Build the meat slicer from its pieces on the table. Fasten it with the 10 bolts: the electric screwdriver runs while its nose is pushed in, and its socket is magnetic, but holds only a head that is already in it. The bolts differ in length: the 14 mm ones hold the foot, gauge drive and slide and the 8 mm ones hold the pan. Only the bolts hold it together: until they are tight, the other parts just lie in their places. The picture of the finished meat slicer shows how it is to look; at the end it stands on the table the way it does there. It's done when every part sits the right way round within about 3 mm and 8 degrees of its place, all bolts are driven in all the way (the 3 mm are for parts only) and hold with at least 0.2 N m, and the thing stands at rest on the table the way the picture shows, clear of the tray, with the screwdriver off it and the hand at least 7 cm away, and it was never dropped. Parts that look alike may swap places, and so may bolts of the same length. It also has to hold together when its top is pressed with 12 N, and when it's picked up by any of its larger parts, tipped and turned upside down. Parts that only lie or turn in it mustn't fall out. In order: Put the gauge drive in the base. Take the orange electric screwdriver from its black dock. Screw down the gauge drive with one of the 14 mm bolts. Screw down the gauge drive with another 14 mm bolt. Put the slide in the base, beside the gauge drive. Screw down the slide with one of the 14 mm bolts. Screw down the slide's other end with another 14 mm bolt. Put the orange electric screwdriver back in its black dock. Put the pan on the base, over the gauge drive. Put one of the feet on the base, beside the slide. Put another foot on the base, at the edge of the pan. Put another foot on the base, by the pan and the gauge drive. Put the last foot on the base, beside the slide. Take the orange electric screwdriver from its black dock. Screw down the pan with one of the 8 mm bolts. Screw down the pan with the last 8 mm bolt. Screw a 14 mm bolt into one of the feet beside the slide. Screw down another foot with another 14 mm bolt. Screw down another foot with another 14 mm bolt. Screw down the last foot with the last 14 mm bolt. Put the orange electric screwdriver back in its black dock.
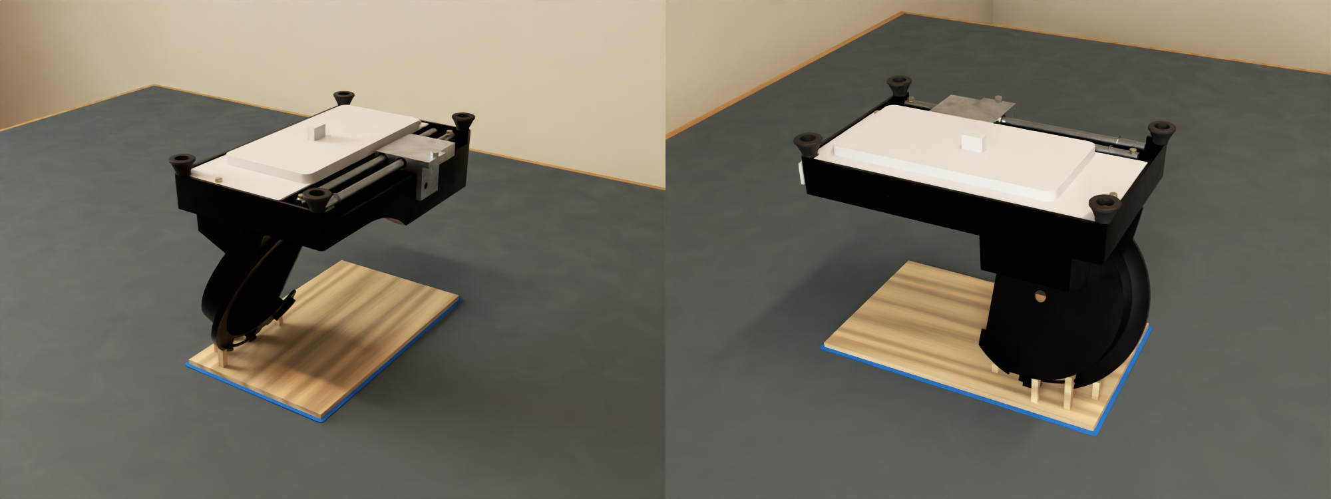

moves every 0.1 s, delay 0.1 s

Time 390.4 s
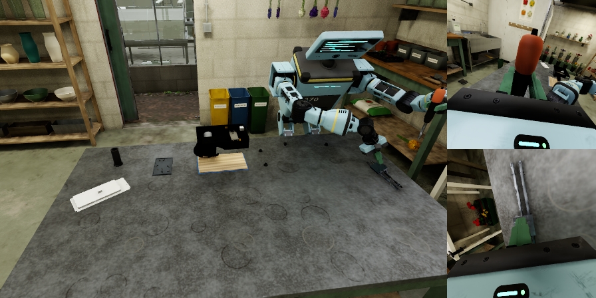C532 R693690514552584483415548478005e597640562 L704605493410500456456500590029e751639586

R502502503493481497540
R502504504490477496540
R502505505488474495540
R502504505487473494530
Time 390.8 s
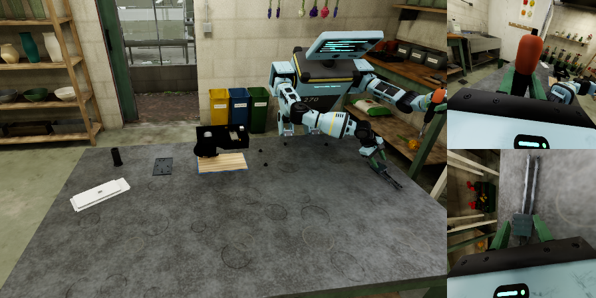C532 R694691516559580489428547449055e596644563 L704605493410500456456500590029e751639586

R501505505487474494500
R501505505486474493500
R502504506485475492500
R502504506484476491500
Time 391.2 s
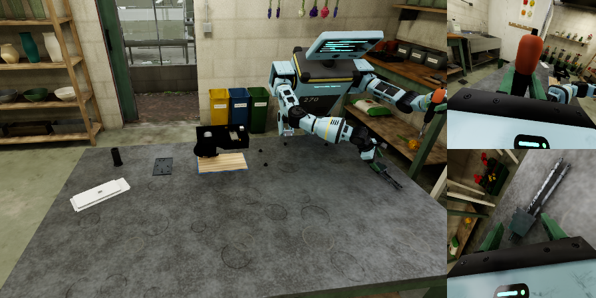C532 R694693518569572500459539417078e594650564 L704605493410500456456500590029e751639586

R501504505484476491500
R501503505483476490500
R502503505483478490500
R501503504485481491500
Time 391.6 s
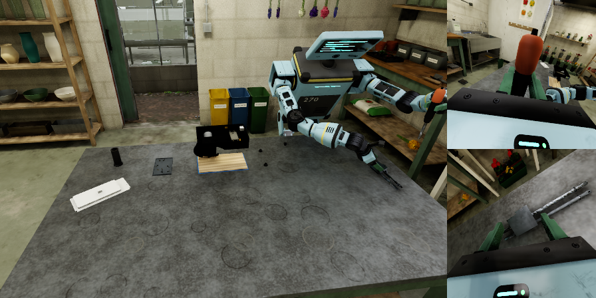C532 R695695521577563509497519402078e594656566 L704605493410500456456500590029e751639586

R501502504488485492500
R500502503491490494500
R500501502495494497500
R500500500498497499500
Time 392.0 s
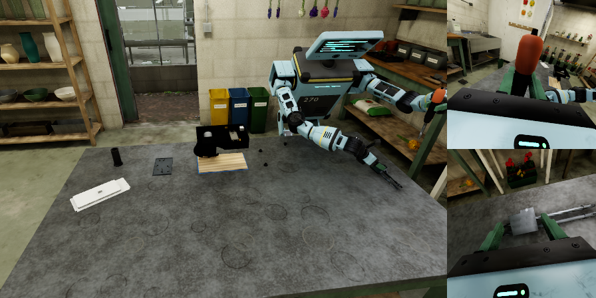C532 R695696522581557515518501402078e596660568 L704605493410500456456500590029e751639586

hold
hold
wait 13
R501501501
R504502501
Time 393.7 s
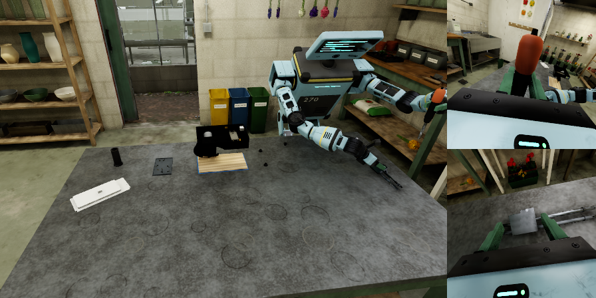C532 R695696522581557516519500402078e596660568 L704605493410500456456500590029e751639586

R507505502
R510507503
R511508503
R511507502
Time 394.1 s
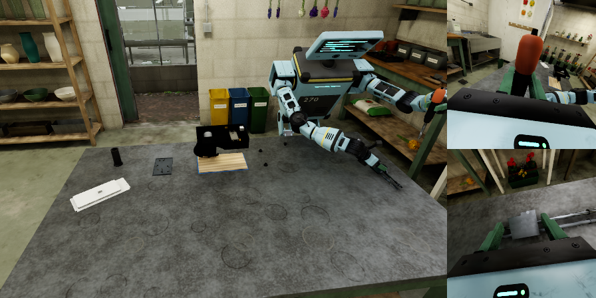C532 R699698523581557516519501402078e600660569 L704605493410500456456500590029e751639586

R509506501
R507504501
R503503501
hold
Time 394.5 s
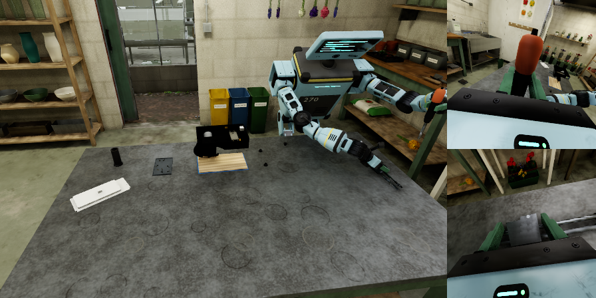C532 R702701524581557516519501402078e605660570 L704605493410500456456500590029e751639586

R500500500
hold
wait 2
R500500500500500500460
R500500500500500500460
